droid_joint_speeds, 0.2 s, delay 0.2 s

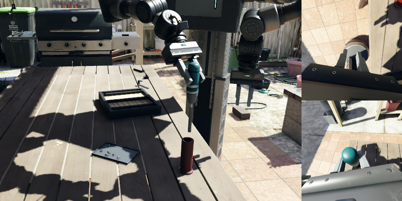R joints 77 0 -83 76 -43 -22 -90, 618 178 314, 39 64 -66, 85 -53 0, 36. L joints 86 44 -113 129 -71 -19 8, 368 281 181, 0 0 -100, 25 -97 0, 28. Torso joints 854. Base. Camera 1406 453 543, -83 -44 -34, -48 88 2

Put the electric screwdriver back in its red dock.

[-0.19, -0.03, -0.14, -0.16, 0.26, 0.04, -0.21, 1.00, 0.00, 0.00, 0.00, 0.00, 0.00, 0.00, -0.01, 0.74, 0.000, 0.000, 0.000, 0.00]
